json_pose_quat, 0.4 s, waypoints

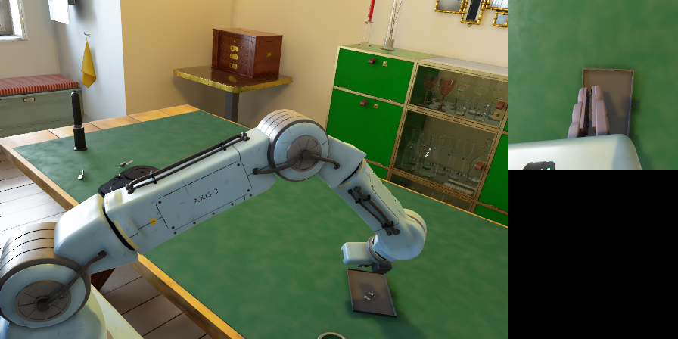R 690 -210 61, 37 44 -82, 76 -65 0, 6. Base. Camera -92 -508 640, 69 59 -42, 68 -73 8
{"arm": {"position": [0.690, -0.210, 0.061], "rotation": [0.129, -0.865, -0.401, -0.274], "gripper": 0.006}, "base": [0.000, 0.000, 0.000]}

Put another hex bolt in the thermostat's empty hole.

{"arm": {"position": [0.690, -0.208, 0.062], "rotation": [0.128, -0.865, -0.401, -0.274], "gripper": 0.000}, "base": [-0.001, 0.076, 0.000]}
